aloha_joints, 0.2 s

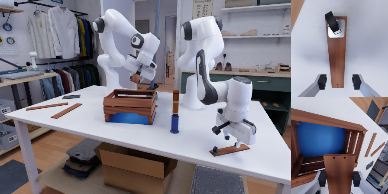R joints 7 18 53 112 -35 78 -127, 414 47 261, 16 -41 -90, 33 -83 44, 49. L joints -5 35 -20 119 23 30 -92, 583 609 46, 0 -1 -100, -78 -63 0, 50. Camera 1372 522 468, -88 -37 -29, -39 92 -1
[-0.082, 0.609, -0.343, 2.074, 0.407, 0.522, -1.610, 0.62, 0.123, 0.319, 0.925, 1.961, -0.609, 1.361, -2.210, 0.61]

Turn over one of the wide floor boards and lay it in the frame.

[-0.082, 0.609, -0.343, 2.075, 0.407, 0.520, -1.610, 0.62, 0.051, 0.282, 0.979, 2.056, -0.630, 1.163, -2.432, 0.48]
